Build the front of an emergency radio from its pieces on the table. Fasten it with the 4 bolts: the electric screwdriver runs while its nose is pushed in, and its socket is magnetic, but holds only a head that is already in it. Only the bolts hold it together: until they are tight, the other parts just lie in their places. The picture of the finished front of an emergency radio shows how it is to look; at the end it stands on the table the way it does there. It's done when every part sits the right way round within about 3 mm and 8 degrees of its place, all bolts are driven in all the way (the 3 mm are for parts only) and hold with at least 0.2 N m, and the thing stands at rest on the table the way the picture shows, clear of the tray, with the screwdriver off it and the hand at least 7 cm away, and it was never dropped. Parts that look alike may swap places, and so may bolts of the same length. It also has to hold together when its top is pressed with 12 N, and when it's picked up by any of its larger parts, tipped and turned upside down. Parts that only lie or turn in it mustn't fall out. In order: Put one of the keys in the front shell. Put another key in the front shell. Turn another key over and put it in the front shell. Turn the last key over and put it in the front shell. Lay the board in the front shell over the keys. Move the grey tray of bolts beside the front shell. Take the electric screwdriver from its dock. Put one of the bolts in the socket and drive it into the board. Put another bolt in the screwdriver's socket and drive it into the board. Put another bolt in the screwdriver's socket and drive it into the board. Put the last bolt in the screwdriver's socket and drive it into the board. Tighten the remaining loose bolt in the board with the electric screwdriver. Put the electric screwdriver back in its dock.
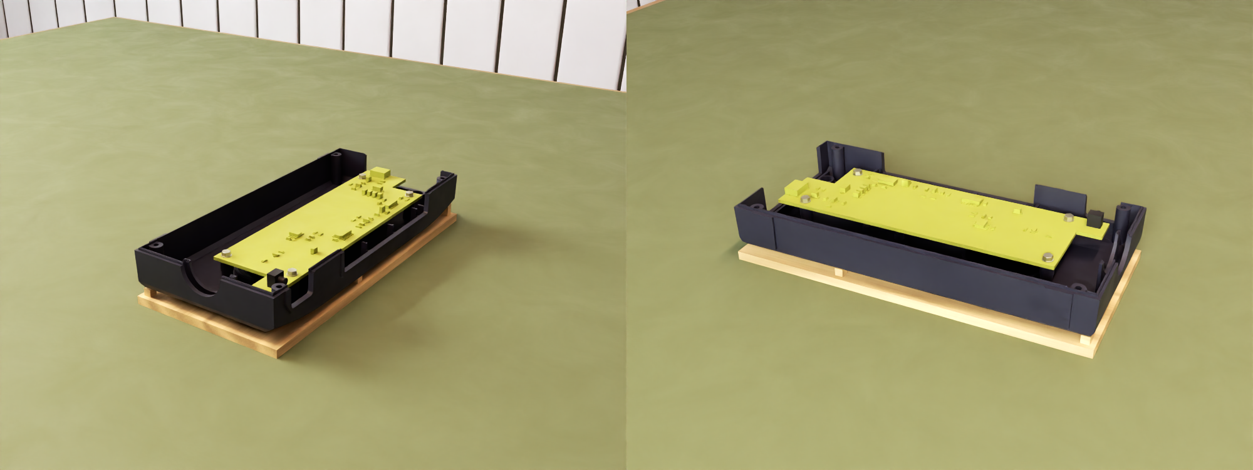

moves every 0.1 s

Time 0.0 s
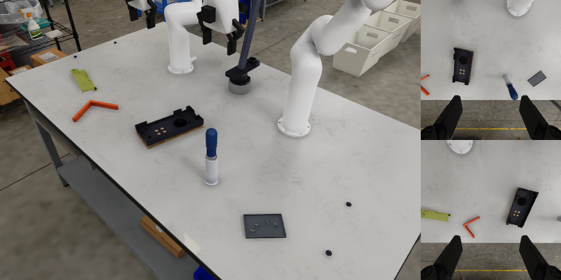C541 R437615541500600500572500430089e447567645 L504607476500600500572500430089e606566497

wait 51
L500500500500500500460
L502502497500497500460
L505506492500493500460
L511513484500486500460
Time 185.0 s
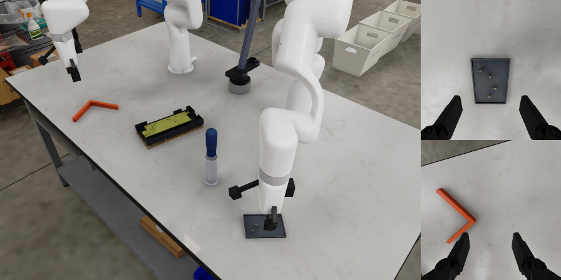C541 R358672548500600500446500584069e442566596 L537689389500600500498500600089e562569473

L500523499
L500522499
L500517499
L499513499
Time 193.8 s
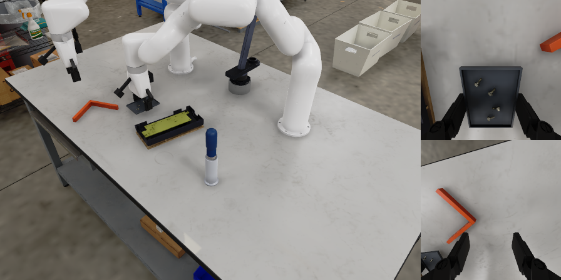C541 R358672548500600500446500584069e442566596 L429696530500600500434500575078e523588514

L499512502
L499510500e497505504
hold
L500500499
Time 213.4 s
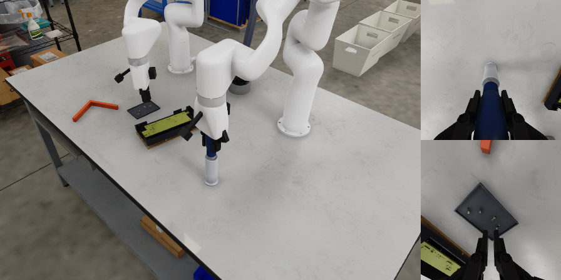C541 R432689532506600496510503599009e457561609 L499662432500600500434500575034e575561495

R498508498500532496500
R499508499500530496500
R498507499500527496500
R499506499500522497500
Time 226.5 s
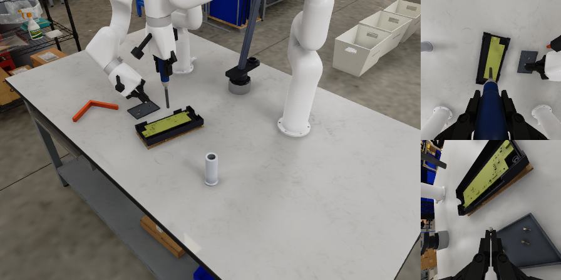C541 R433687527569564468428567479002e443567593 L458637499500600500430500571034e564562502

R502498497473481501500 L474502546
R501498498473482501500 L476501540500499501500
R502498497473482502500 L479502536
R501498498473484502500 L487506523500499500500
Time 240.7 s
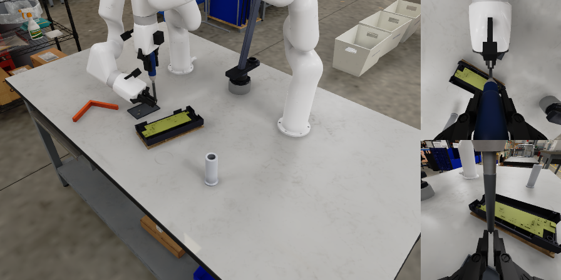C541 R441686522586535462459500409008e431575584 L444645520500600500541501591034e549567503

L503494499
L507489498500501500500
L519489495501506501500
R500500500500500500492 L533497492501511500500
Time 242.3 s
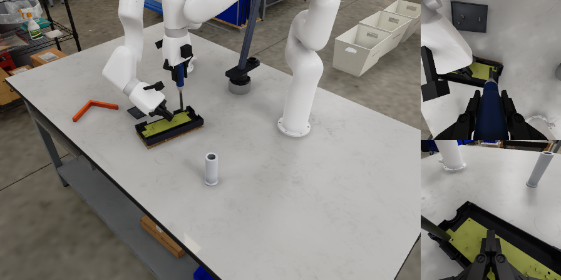C541 R460688498578552465459500409000e443573580 L470653515500600500568500573034e572561505

R499508501 L500499500
hold
hold
R500500500
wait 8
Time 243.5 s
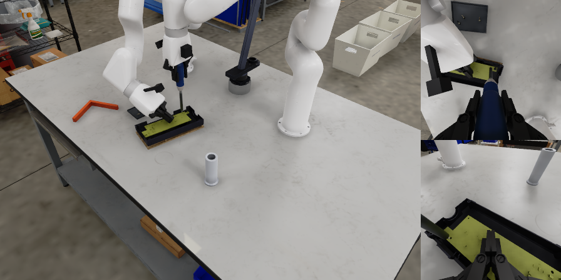C541 R459689499578552465459500409000e442574579 L470653515500600500568500573034e572561505

hold
hold
hold
hold
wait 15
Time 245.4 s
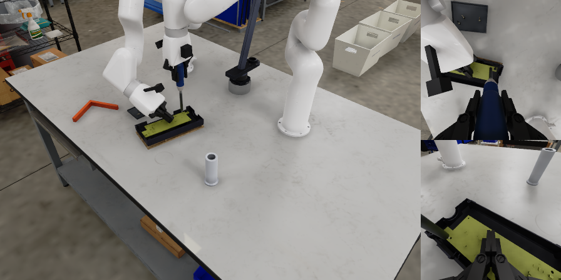C541 R459689499578552465459500409000e442574579 L470653515500600500568500573034e572561505

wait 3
L500500500
L501502499
L501503499
hold
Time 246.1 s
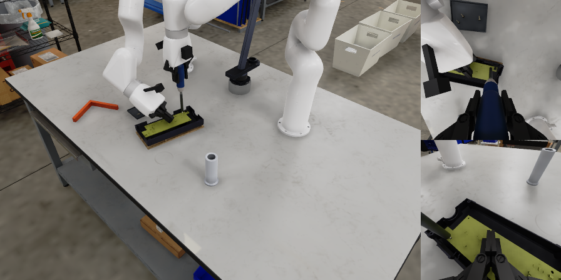C541 R459689499578552465459500409000e442574579 L470654515500600500568499573034e572561505

L500499500
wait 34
L500500500
L500501500
L500502500
L500502500
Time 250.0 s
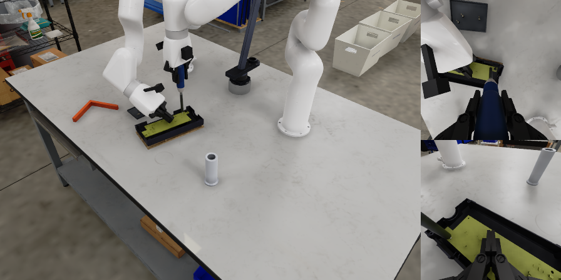C541 R459689499578552465459500409000e442574579 L470654515500600500568499573034e572561505

L500502500
L500502499
L500502499
L500502500
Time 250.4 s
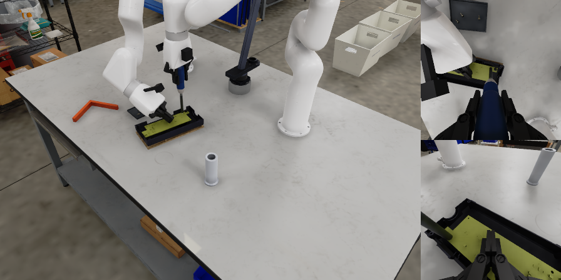C541 R459689499578552465459500409000e442574579 L470655514500600501568499573034e571561505

L500503500
L500499500
hold
hold
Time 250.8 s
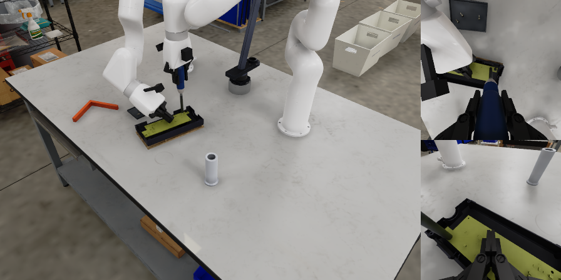C541 R459689499578552465459500409000e442574579 L470655514500600500568499573034e571561505

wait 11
L500500500
L500501499
hold
L501501498
hold
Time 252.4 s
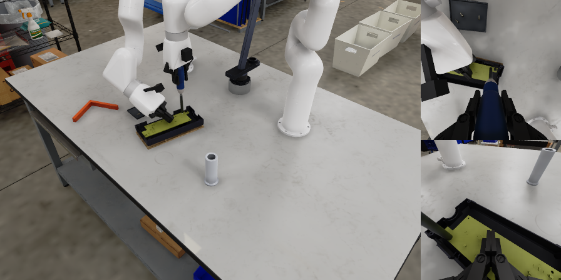C541 R459689499578552465459500409000e442574579 L470655514500600501568499573034e571561505

L502501500
hold
L502501502
L501501502
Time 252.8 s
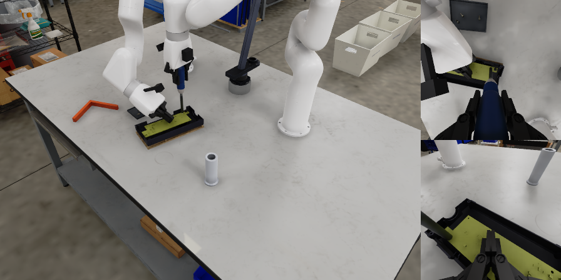C541 R459689499578552465459500409000e442574579 L470655514500600501568500573034e572561505

L500501502
L499501501
L498501500
L499501499
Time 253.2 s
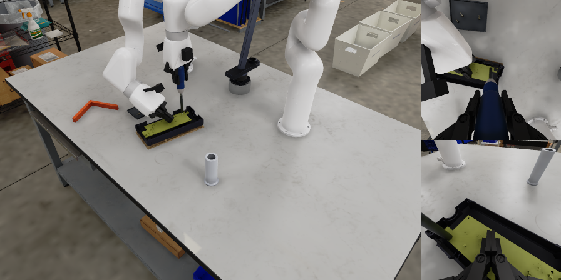C541 R459689499578552465459500409000e442574579 L470655515500600500568500573034e571561505

L499501498
hold
L500501498
hold
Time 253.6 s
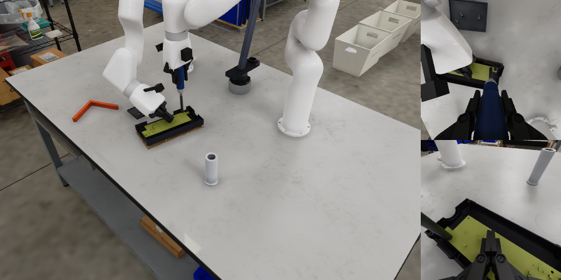C541 R459689499578552465459500409000e442574579 L470655514501600501568499573034e571561504

L501501500
L501502500
L501504500
L501505500
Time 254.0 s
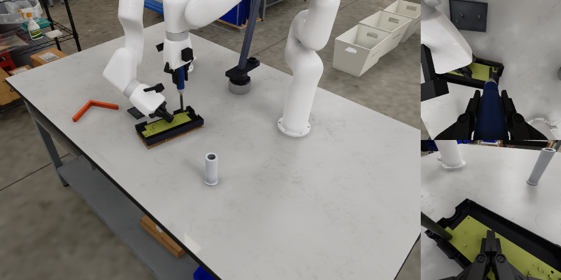C541 R459689499578552465459500409000e442574579 L470655514500600500568500573034e571561505

L502506500
hold
L502506499
hold
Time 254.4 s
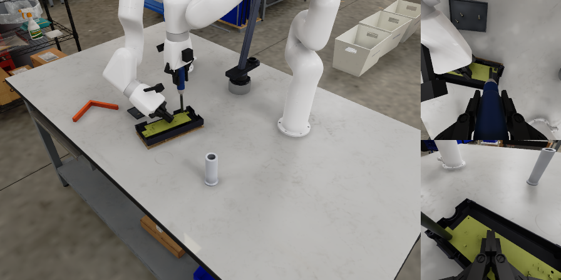C541 R459689499578552465459500409000e442574579 L470656515500600500568500573034e572561505

R500500501
hold
hold
hold
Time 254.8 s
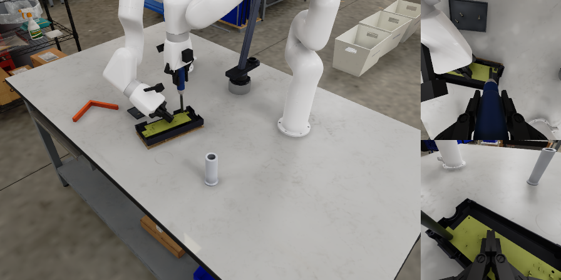C541 R459689499578552465459500409000e442574579 L470656514500600501568500573034e571561505

R500501500
R500502500 L501506500
R500502500
R500502500
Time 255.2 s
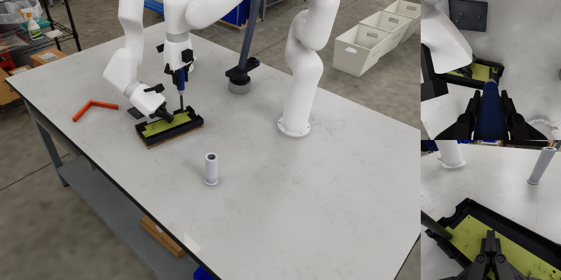C541 R459690499578552465459500409000e442574579 L470656514500600500568500573034e571561505

R500502500
R500502500
R500502500
R500503501 L501503499
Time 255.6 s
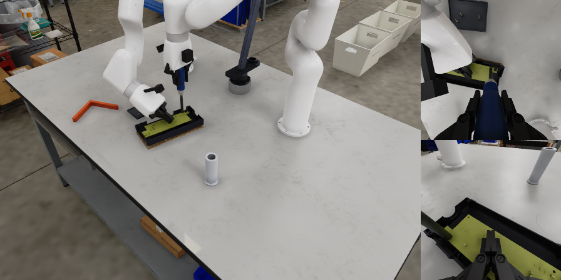C541 R459690499578552465459500409000e442575579 L470657515500600500568500573034e571561505

L501501499
R500502501 L500500499
L500500499
hold
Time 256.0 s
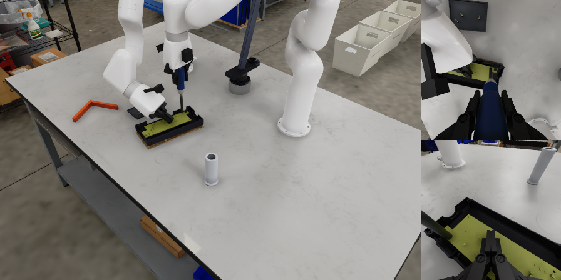C541 R459690499578552465459500409000e442575579 L470656514500600501568500573034e571561505

hold
L500501500
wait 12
R500503501
L500500499
L500498499
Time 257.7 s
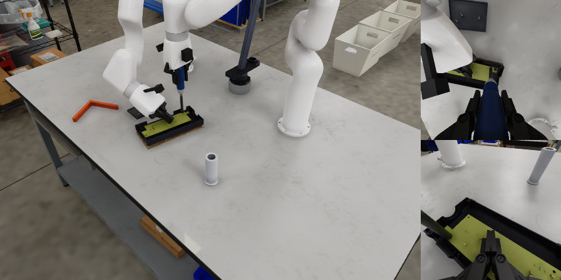C541 R459690499578552465459500409000e442575579 L470656514500600500568499573034e571561505

L500496499
L500494500
R500504501 L499492500
L499491501
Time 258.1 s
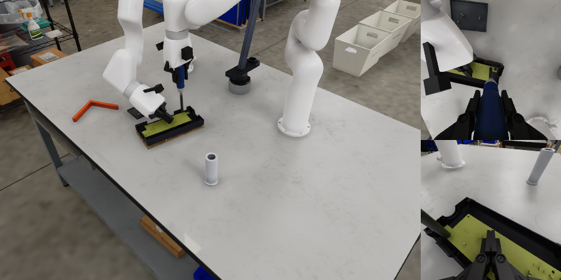C541 R459690499578552464459499409000e441575579 L470654514500600500568500573034e572561505

L500493500
L499493500
hold
L500498500
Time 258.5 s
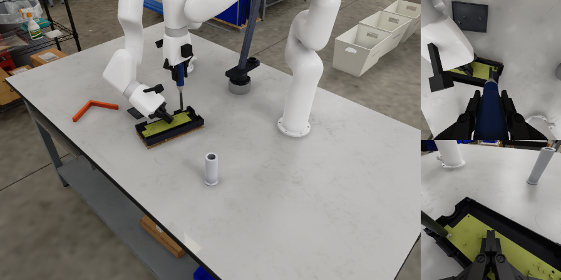C541 R459690499578552465459499409000e442575579 L470652514500600500568500573034e572561505

hold
hold
hold
hold
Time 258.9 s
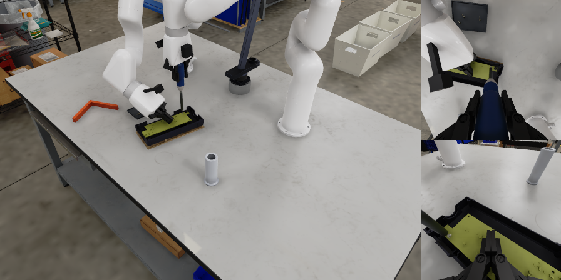C541 R459690499578552465459499409000e442575579 L470652514500600500568500573034e572561505

hold
hold
hold
hold
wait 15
